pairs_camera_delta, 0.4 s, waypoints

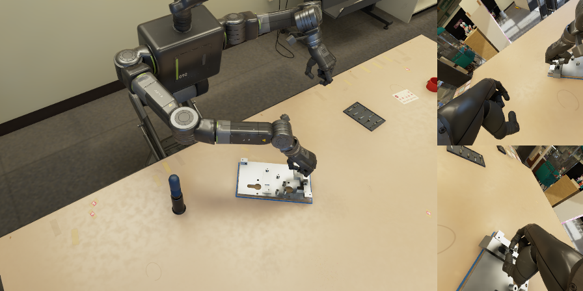R 288 92 1241, -7 65 76, 99 12 -2, 2, tips 18 34 106, 19 57 108, 6 45 65, -10 42 58, -22 41 52. L 354 -231 1260, -1 64 77, -68 -57 46, 14, tips 17 -26 106, 17 -68 108, 7 -43 74, -10 -40 66, -22 -39 59. Base. Camera 1057, 0 -64 -77

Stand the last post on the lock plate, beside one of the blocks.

R: position x=+0 y=+0 z=+0 rotation rx=+0.1 ry=+0.1 rz=+0.1 grip=-1 thumb thumb_x=+0 thumb_y=+3 thumb_z=-1 index index_x=+0 index_y=-3 index_z=-2 middle middle_x=+0 middle_y=+0 middle_z=+0 ring ring_x=+0 ring_y=+0 ring_z=+0 little little_x=+0 little_y=+0 little_z=+0 | L: position x=+0 y=+0 z=-1 grip=+1 thumb thumb_x=+0 thumb_y=+0 thumb_z=+0 middle middle_x=+0 middle_y=+0 middle_z=-1 ring ring_x=+0 ring_y=+0 ring_z=+0 little little_x=+0 little_y=+0 little_z=-1 | base forward=+0 left=+0 turn_left=+0.0
